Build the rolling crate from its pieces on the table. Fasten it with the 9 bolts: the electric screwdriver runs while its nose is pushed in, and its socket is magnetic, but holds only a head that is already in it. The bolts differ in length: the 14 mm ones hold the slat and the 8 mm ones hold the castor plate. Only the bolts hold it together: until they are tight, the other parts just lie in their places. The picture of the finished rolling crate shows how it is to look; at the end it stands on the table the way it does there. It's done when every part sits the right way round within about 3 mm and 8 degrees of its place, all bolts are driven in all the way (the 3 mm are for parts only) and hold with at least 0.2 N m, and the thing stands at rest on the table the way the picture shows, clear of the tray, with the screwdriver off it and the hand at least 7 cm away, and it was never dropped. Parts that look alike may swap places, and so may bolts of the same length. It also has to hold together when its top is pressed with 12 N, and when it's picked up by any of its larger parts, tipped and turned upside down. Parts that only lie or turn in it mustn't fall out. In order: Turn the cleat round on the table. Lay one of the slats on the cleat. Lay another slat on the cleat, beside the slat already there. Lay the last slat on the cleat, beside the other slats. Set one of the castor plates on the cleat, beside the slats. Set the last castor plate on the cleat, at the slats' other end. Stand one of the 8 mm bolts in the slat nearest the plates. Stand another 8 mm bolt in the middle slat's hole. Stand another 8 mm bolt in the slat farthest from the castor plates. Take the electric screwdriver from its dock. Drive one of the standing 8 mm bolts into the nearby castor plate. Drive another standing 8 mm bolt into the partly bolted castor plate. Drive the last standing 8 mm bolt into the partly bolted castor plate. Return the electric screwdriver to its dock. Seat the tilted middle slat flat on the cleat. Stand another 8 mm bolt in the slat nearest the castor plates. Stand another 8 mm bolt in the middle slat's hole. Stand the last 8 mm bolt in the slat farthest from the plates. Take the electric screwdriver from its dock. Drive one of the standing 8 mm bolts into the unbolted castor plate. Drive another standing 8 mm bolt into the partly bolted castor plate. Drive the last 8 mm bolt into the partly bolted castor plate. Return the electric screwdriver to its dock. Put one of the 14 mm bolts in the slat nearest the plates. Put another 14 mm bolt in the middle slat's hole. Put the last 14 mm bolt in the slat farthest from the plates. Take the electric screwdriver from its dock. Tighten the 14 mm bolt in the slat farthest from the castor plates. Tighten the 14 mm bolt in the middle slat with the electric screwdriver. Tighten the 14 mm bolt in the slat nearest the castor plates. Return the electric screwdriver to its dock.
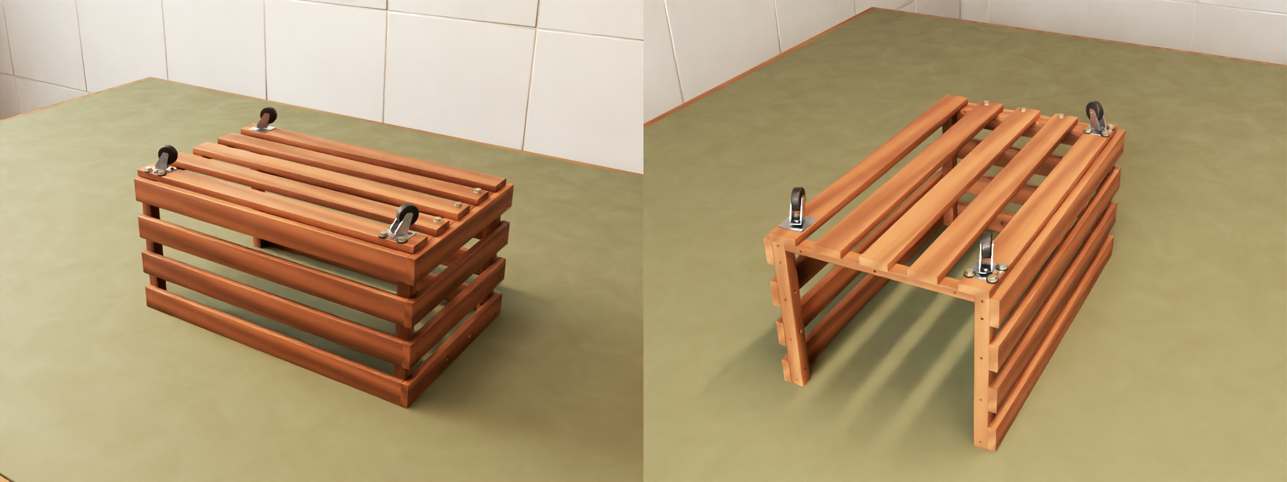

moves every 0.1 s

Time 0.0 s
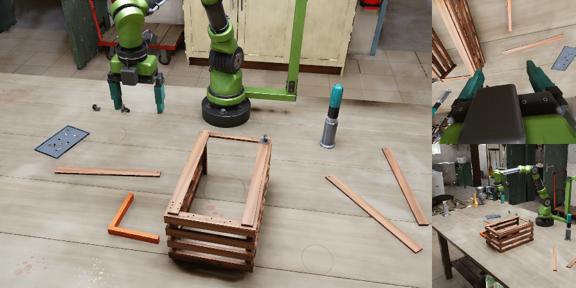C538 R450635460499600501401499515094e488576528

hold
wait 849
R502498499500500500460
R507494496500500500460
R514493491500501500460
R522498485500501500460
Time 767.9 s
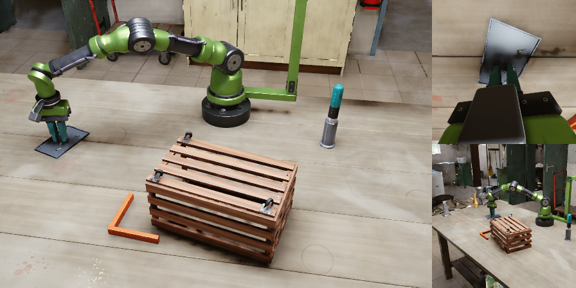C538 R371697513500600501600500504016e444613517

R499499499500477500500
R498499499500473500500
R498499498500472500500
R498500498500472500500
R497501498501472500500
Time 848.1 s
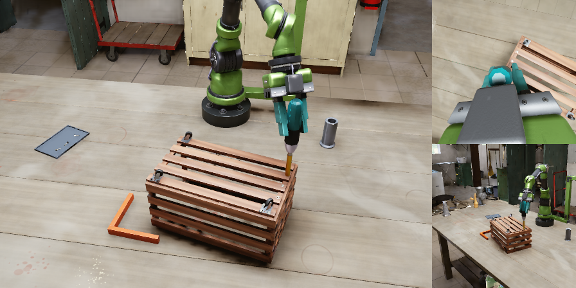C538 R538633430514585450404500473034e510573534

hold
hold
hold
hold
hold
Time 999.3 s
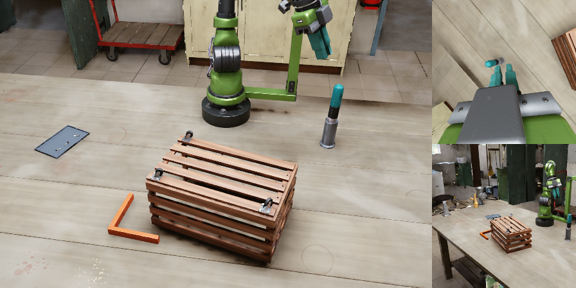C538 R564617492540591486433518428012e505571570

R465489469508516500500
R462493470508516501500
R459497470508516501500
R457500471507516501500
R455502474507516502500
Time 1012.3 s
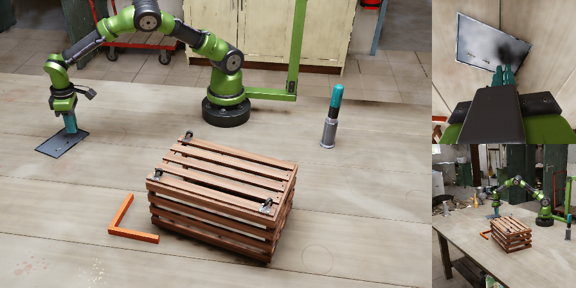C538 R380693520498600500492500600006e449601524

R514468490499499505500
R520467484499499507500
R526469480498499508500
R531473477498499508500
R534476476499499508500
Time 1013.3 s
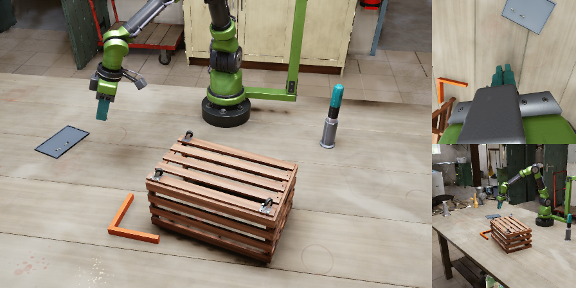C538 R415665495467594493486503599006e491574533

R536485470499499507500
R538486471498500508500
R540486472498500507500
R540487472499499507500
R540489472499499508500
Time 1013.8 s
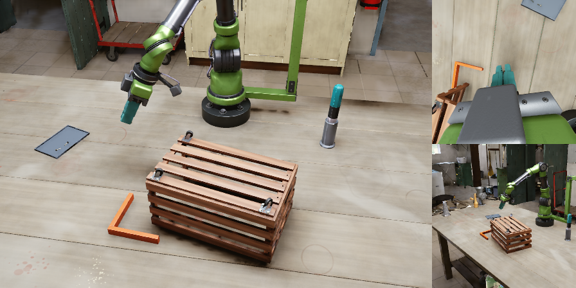C538 R437657479453588489484503599006e500571543

R540489471499500508500
R539489471499500507500
R540489471499499507500
R541489470499499508500
R540489470498499508500
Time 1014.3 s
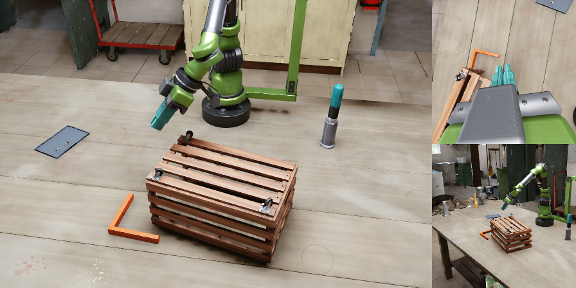C538 R460650463440579486482503598006e504571540

R540491471499499507500
R540493471499499507500
R541494472499499508500
R541495472499499508500
R540495472499499508500
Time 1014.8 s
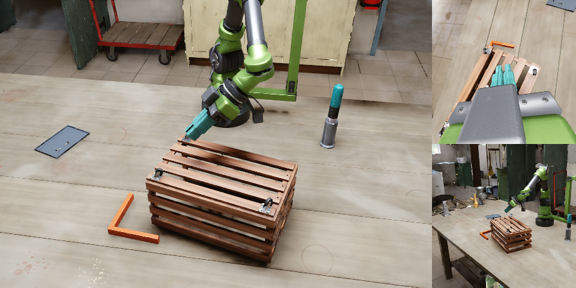C538 R483647447429569483480503598006e514575529

R540496472499499508500
R541496472499499509500
R541497470499499509500
R540499469499499508500
R539501469499499509500
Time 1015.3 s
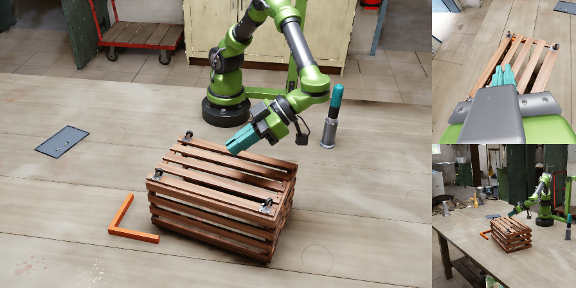C538 R506645431419556481478502598006e530586514

R539502470499499510500
R539504471499499510500
R539507472498499510500
R536512474498499510500
R530516477499499510500
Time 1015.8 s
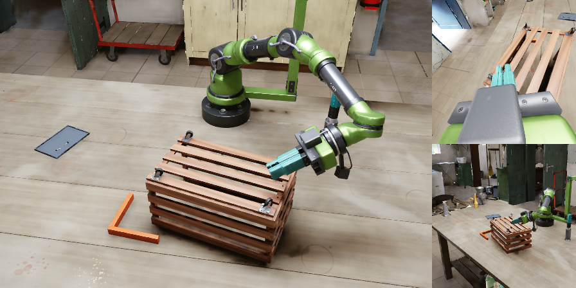C538 R525649417411541480478501598006e546612500

R518518484499499507500
R506519491499499503500
R499515496
R497509498
R498504500500500500500
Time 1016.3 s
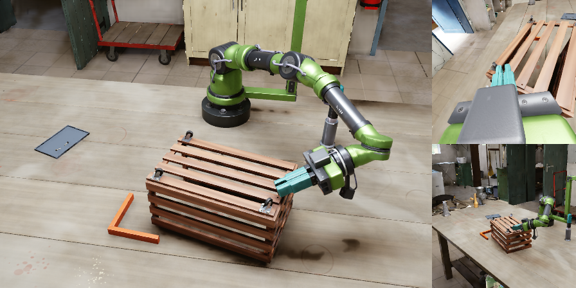C538 R529657413409535479477500597006e549626495

hold
hold
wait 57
R500501500
R499503499
R499505499
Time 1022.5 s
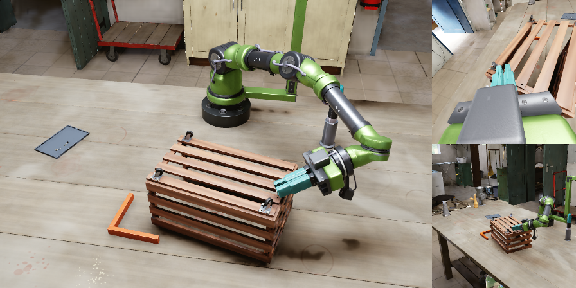C538 R529658413409534479477500597006e549626495

R500504500
hold
R500501501
hold
R499501500
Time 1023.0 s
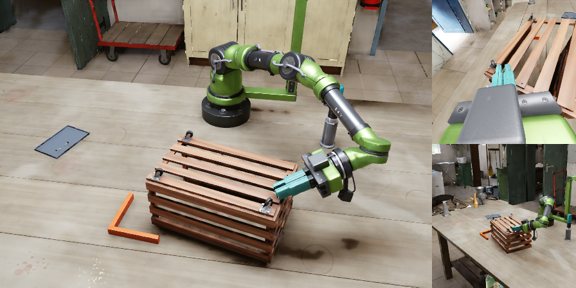C538 R529659413409535479477500597006e549626495

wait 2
R498500499
hold
R498501500
R498501500
hold
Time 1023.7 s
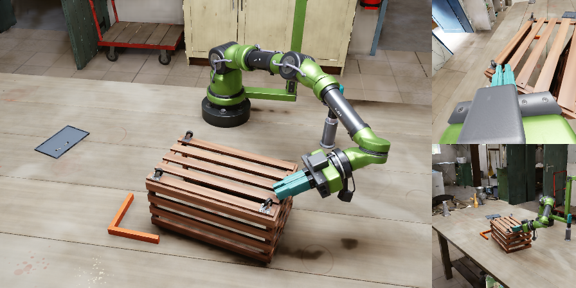C538 R528659413409535478477500597006e549626495

hold
hold
R499502500
hold
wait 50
R499500500500500501505
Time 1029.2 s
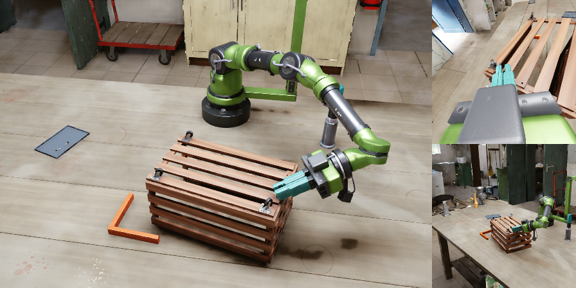C538 R529660413409535479477500597006e549626495

hold
hold
hold
hold
hold
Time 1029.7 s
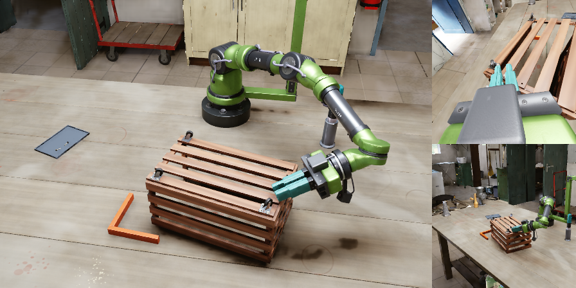C538 R528660413408534479477500597011e549626495

hold
hold
hold
hold
hold
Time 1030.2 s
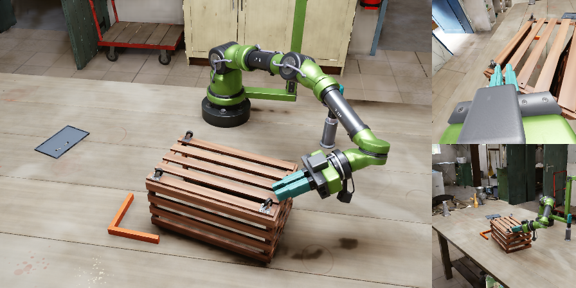C538 R528660413408534479477500597011e549626495

hold
hold
hold
hold
hold
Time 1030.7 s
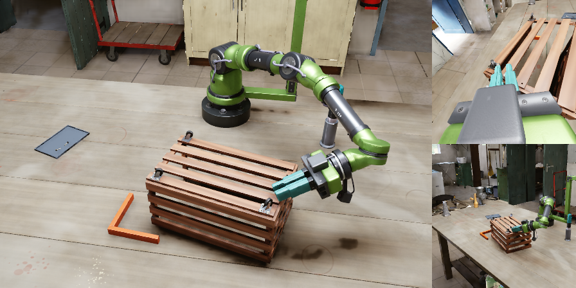C538 R528660413408534479477500597011e549626495

hold
hold
hold
hold
hold
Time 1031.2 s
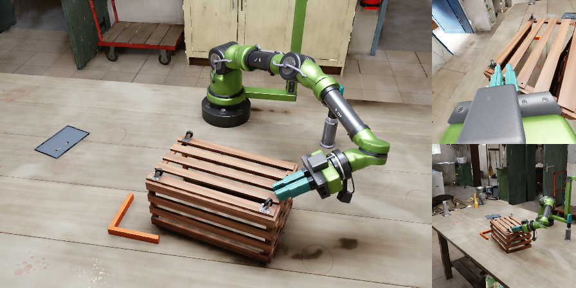C538 R528660413408534479477500597011e549626495

hold
hold
hold
hold
hold
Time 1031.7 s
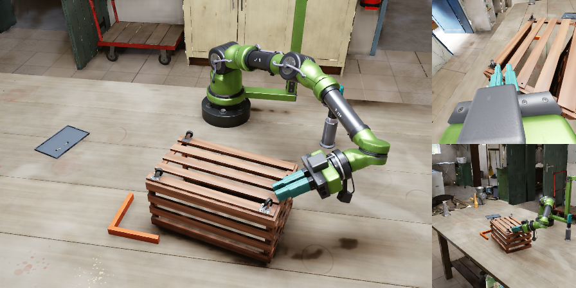C538 R528660413408534479477500597011e549626495

hold
hold
hold
hold
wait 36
R502498500
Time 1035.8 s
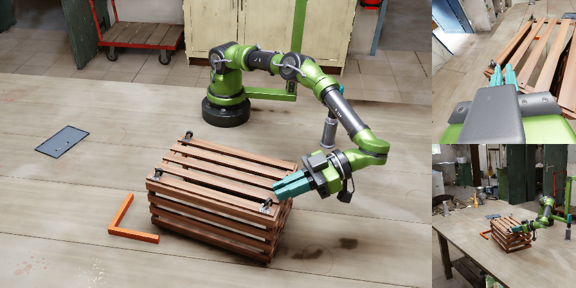C538 R528660413408534479477500597011e549626495

R506493501
R505488503499501499500
R499485504498501498500
R492484506496502496500
R487486508493504493500
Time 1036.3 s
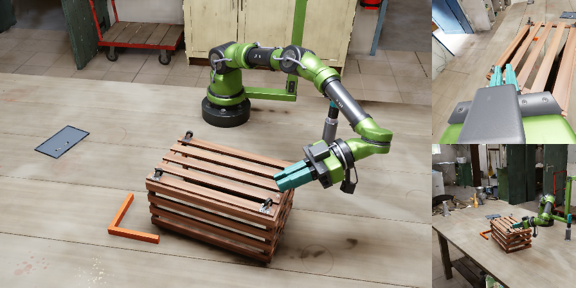C538 R529654414409536479478503598011e549621497

R482488512490505491500e486461512
R476491516489506490500
R472493519488507489500
R469496521488508489500
R467498522489508489500
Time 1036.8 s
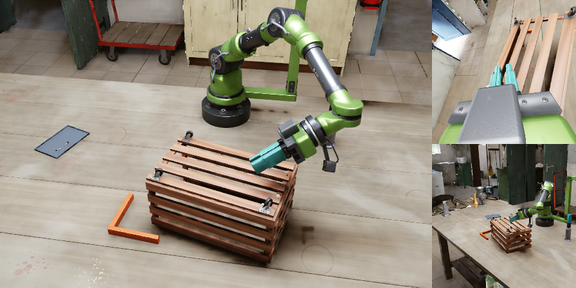C538 R514649423415549480493527596011e539598505

R465500523489509489500
R465501525489509489500
R464502526490509490500
R462503526490510490500
R461504526490511489500
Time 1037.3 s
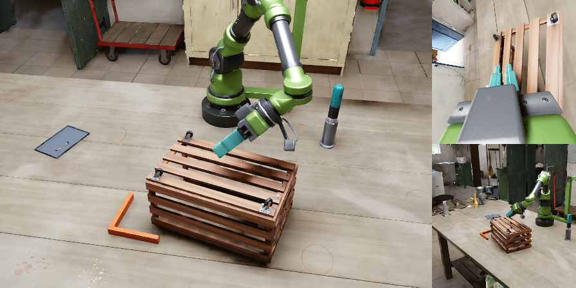C538 R494650437424562482516545588011e524582517

R461504525491511489500
R460505525491511490500
R459506525491511490500
R460506526492511490500
R460507527492511490500
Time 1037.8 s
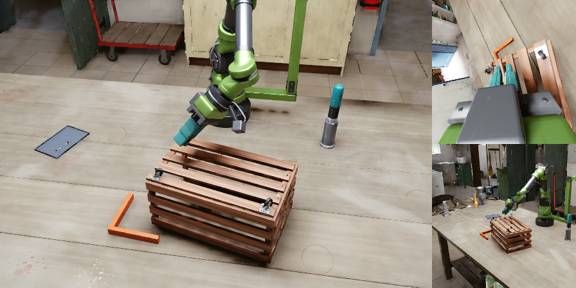C538 R471653451434574485543553573011e512574529

R459507528492512490500
R459508528493513490500
R459509527493513491500
R458510526493512491500
R458512526494513491500
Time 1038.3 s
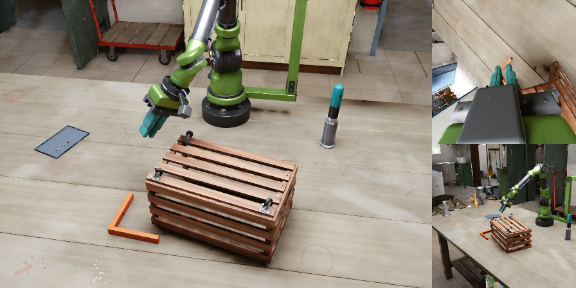C538 R448658466446584488568551552011e503572536

R459512526494513491500
R460512526495513491500
R460512527495514491500
R459512527495514491500
R459513527496514491500
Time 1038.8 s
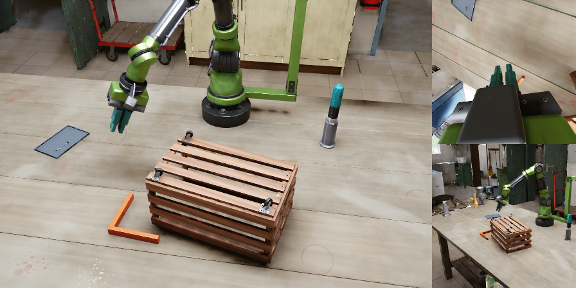C538 R425665480460591492588541526011e496573532

R460514528496514491500
R461514527496514491500
R462514526497515492500
R463515525498515492500
R464516524498515492500
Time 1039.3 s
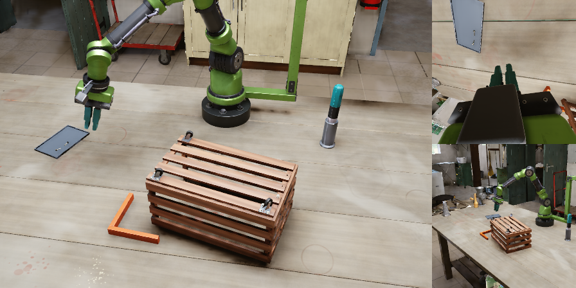C538 R403673495475597496597525498011e480580524

R466517523498515492500
R468519523499515492500
R470521522500515492500
R471523520500515492500
R474523518500515493500
